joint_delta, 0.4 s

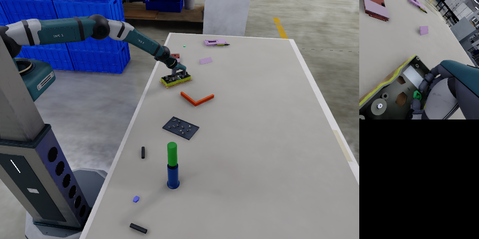R joints 49 86 43 15 -3, 559 -559 772, -4 -1 -100, 69 -73 -2, 12, tips 17 28 107, 17 66 108, 6 43 71. Torso joints 710. Base. Camera -666 -729 1551, 74 10 -66, 14 -99 0

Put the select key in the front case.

R502462539500498501t500500500i500500500m500500503 B500500500
